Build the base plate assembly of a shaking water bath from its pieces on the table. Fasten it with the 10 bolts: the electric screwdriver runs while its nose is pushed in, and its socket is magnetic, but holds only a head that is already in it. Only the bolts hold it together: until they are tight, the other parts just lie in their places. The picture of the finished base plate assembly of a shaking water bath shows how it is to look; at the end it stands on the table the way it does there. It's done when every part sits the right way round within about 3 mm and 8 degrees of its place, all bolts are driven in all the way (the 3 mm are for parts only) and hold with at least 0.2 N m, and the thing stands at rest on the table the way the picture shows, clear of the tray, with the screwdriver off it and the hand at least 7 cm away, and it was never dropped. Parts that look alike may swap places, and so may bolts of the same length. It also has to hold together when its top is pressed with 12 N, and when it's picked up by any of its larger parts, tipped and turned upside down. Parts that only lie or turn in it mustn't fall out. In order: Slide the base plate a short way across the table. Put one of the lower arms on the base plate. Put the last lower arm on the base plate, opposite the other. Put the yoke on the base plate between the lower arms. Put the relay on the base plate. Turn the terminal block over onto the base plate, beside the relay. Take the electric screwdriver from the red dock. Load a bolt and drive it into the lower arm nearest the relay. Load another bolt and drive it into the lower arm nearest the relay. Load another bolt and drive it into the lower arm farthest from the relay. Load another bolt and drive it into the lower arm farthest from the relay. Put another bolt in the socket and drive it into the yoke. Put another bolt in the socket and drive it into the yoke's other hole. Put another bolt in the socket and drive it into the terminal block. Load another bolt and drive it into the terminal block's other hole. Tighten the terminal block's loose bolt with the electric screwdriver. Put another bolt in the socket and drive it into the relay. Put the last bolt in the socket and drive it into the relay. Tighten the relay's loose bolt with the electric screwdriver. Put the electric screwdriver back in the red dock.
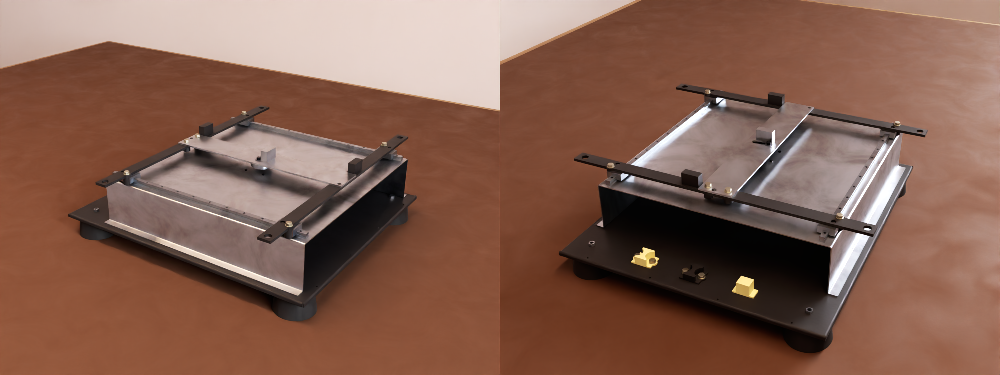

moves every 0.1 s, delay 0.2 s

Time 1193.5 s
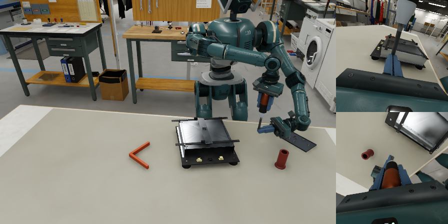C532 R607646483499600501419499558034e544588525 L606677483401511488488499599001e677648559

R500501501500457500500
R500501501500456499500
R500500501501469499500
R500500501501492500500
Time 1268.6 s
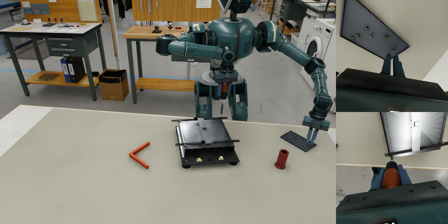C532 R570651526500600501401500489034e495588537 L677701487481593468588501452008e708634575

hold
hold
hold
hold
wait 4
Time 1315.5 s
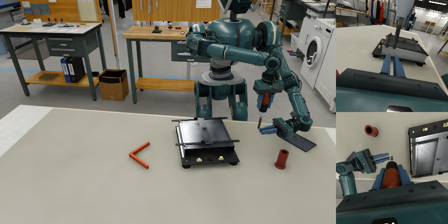C532 R605644483499600501401499489034e542588525 L611679484402513488488507599009e676654564

R449499490 L524506509464504482500
R444502490 L522507510463507480500
R444503490 L521507510463509479500e525496517
R443503489 L520507509464511478500
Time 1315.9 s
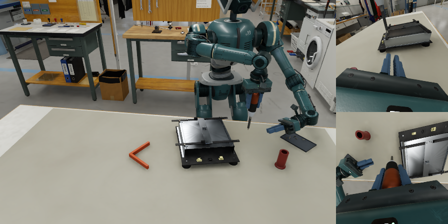C532 R590643480499600500401499489034e530587525 L621681487405526483497546589009e683655569

R443502488 L520507508465512478500
R447504489 L518507508466514477500
R452507490 L518507508467516477500
R463510492 L518507508469518476500
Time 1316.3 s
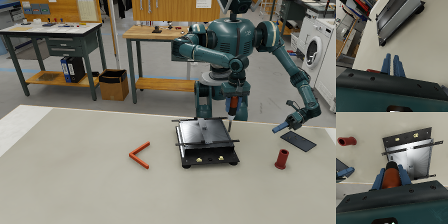C532 R567644476499600501401499489034e513589528 L629684491413545478528580553009e693653576

R473512495 L519508508470519476500
R486510498 L519507509471521475500
R493506500 L519507510473522475500
R498502500 L519508509475524474500
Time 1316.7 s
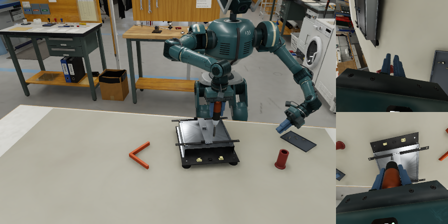C532 R549649472499600501401499489034e503592532 L638688495427563473566575496009e701650582

L521510509477525474500
L521513509478526474500
L521517511480525476500
L517519510485522479500
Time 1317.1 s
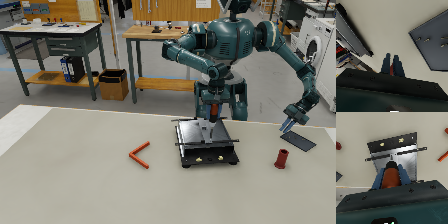C532 R548651472499600501401499489034e503592532 L646692498444577470578537449009e706646585

L513519508489517483500
L507514504494511490500
L504510502497505495500
hold
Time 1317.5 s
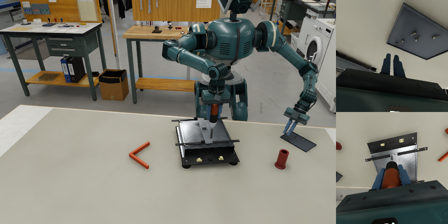C532 R548650472499600501401499489034e503592532 L653699502457584467565503424009e708645588

L500502500
hold
hold
hold
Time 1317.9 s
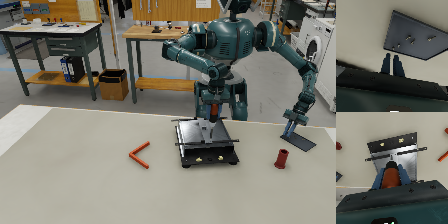C532 R548650472499600501401499489034e503592532 L653701502458585467563501422009e708645588

hold
hold
hold
hold
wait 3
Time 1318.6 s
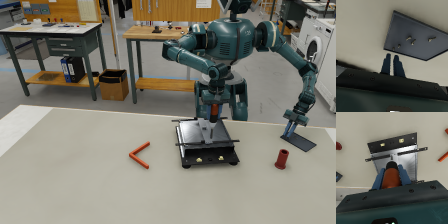C532 R548650472499600501401499489034e503592532 L653701502458585467563501422009e708645588

hold
hold
hold
hold
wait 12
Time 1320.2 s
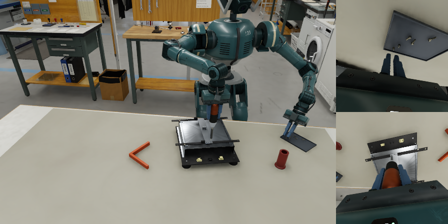C532 R548650472499600501401499489034e503592532 L653701502458585467563501422009e708645588

hold
hold
hold
hold
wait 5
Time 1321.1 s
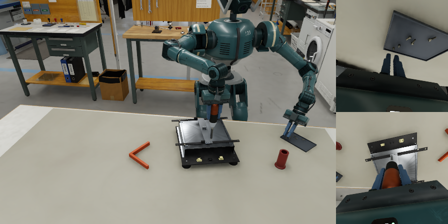C532 R548650472499600501401499489034e503592532 L653701502458585467563501422009e708645588

hold
hold
hold
hold
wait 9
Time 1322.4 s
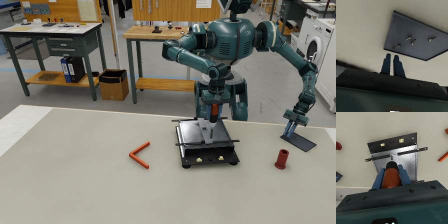C532 R548650472499600501401499489034e503592532 L653701502458585467563501422009e708645588

hold
hold
hold
hold
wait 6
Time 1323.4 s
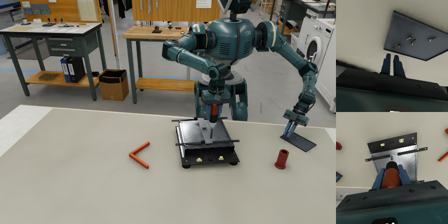C532 R548650472499600501401499489034e503592532 L653701502458585467563501422009e708645588

hold
hold
hold
hold
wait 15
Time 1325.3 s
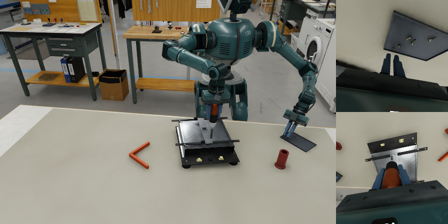C532 R548650472499600501401499489034e503592532 L653701502458585467563501422009e708645588

hold
hold
hold
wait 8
R501500500 L501502500
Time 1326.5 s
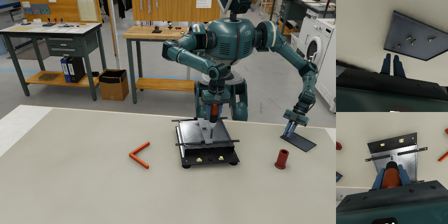C532 R548650472499600501401499489034e503592532 L653701502458585467563501422009e708645588

R501502500 L501504500
R500505500 L501507500
R499505500 L500508501
R499504500 L500507501
R500502501 L501506500
